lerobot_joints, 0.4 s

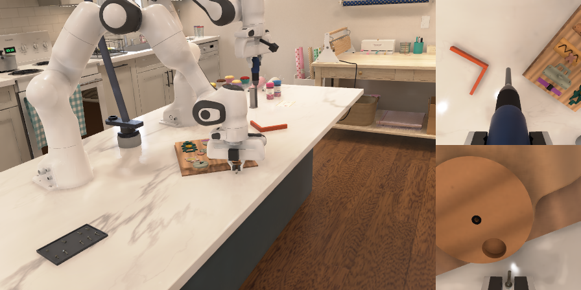R joints 35 37 -5 118 8 26 -83, 568 -74 22, 0 0 -100, 96 29 0, 10. L joints -9 -21 19 142 8 58 -7, 480 276 319, 1 0 -100, -21 -98 0, 35. Camera 1167 -1151 567, -50 80 -35, 86 51 -6
{"right_j1.pos": 35.3, "right_j2.pos": 36.7, "right_j3.pos": -5.4, "right_j4.pos": 117.7, "right_j5.pos": 7.6, "right_j6.pos": 26.0, "right_j7.pos": -82.9, "right_grip.pos": 12, "left_j1.pos": -8.7, "left_j2.pos": -21.3, "left_j3.pos": 19.1, "left_j4.pos": 141.9, "left_j5.pos": 8.2, "left_j6.pos": 58.2, "left_j7.pos": -7.4, "left_grip.pos": 43}

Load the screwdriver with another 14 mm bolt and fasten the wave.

{"right_j1.pos": 35.7, "right_j2.pos": 37.7, "right_j3.pos": -5.8, "right_j4.pos": 117.1, "right_j5.pos": 8.6, "right_j6.pos": 25.6, "right_j7.pos": -80.0, "right_grip.pos": 12, "left_j1.pos": -8.7, "left_j2.pos": -21.3, "left_j3.pos": 19.1, "left_j4.pos": 141.8, "left_j5.pos": 8.3, "left_j6.pos": 58.4, "left_j7.pos": -7.4, "left_grip.pos": 31}
